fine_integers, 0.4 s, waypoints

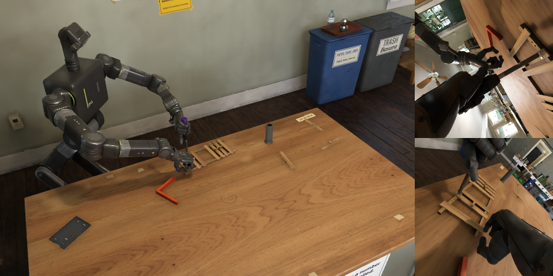R 594 -136 801, 0 0 -100, 66 75 0, 4, tips 18 34 106, 18 60 108, 7 44 74, -10 40 66, -21 39 59. L 609 1 929, 95 -16 -27, 18 98 6, 0, tips 64 -96 79, 21 -30 75, 5 -27 64, -11 -26 61, -29 -45 74. Base. Camera 1118 -1407 2001, -24 77 -59, 96 27 -5
59403,-13636,80054,-11082,-29357,5,354,1758,3361,10637,1816,6045,10830,659,4385,7393,-986,4045,6626,-2112,3917,5921,60949,63,92864,2135,18307,-710,0,6440,-9643,7878,2114,-3003,7490,476,-2700,6365,-1083,-2582,6052,-2886,-4523,7427,0,0,0

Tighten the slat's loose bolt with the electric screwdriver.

59384,-13632,80072,-11078,-29357,3,367,1753,3377,10634,1811,6043,10832,657,4392,7410,-987,4048,6640,-2090,3919,5923,60941,254,92957,2141,18350,-710,0,6420,-9604,7981,2125,-2987,7168,506,-2852,6201,-1068,-2687,5762,-2887,-4511,7395,-4,-6,3
